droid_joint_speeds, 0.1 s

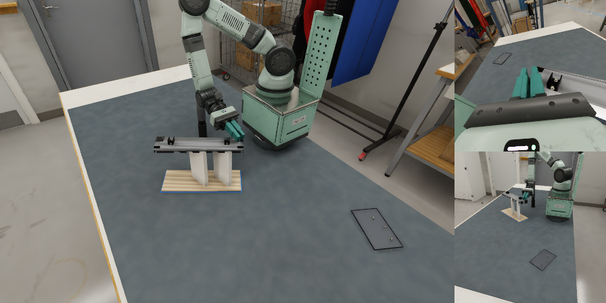R joints 34 53 21 138 72 56 -3, 287 118 965, -1 97 -25, 100 0 -1, 9. Camera 703 676 1482, -42 -64 -65, -84 55 0

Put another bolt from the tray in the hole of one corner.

[0.02, -0.08, 0.01, 0.03, -0.01, 0.03, 0.05, 0.90]
